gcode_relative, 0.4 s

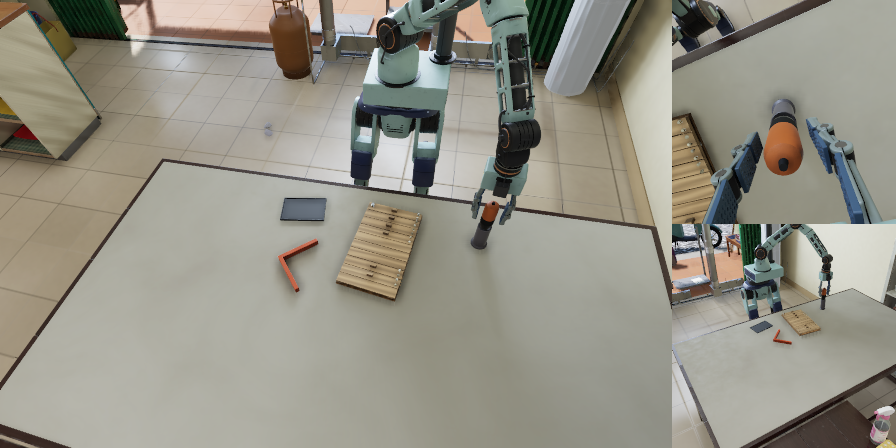R 462 322 143, 0 0 -100, 13 99 0, 60. Base. Camera 1201 130 1025, -57 -20 -80, -23 97 -8

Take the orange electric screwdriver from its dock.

G91 G1 X0.1 Y0.5 Z0.7 A0.0 B0.0 C0.0 S4.9
